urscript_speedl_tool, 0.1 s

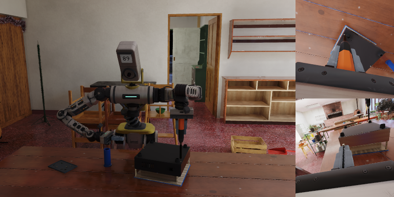R -167 568 1474, 97 0 -26, -26 0 -97, 2. L 163 421 1182, 1 100 0, -100 1 7, 27. Base. Camera 702, 0 21 98, 100 1 0

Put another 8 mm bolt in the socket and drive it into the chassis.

speedl(in_tool([0.001, -0.003, 0.087, 0.00, 0.00, 0.00]), a=5) # right
rq_move(255) # right
speedl(in_tool([-0.084, 0.087, -0.062, 0.00, 0.00, 0.00]), a=5) # left
rq_move(238) # left
set_base([0.000, 0.000, 0.00])
